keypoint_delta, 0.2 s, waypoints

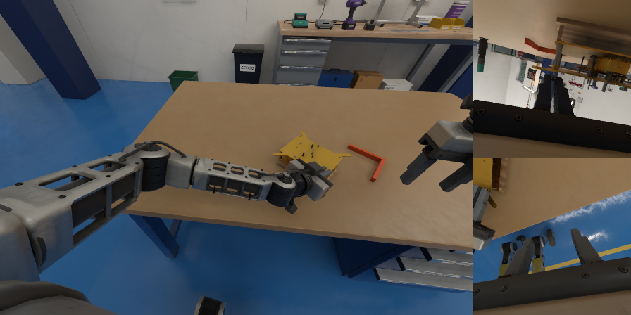R 381 283 217, 0 100 0, 97 0 -24, 60. L 262 403 343, 79 32 52, -55 0 83, 6. Base. Head 14 45. Camera 495, 0 71 71, 100 0 0

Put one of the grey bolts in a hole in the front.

R500500500500500499500500501 L500503500504500495497500505 B500500500
